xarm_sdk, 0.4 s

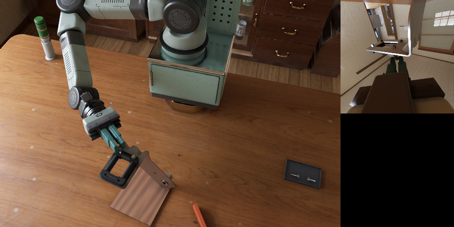R 432 -105 218, 65 76 7, -76 65 -2, 11. Camera 923 170 1002, -62 -16 -77, -26 96 1
arm.set_servo_cartesian([431.9, -104.5, 218.2, -14.9, 85.8, 34.5])
arm.set_gripper_position(97)

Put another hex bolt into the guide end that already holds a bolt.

arm.set_servo_cartesian([431.3, -105.3, 214.8, -12.9, 85.9, 36.7])
arm.set_gripper_position(0)
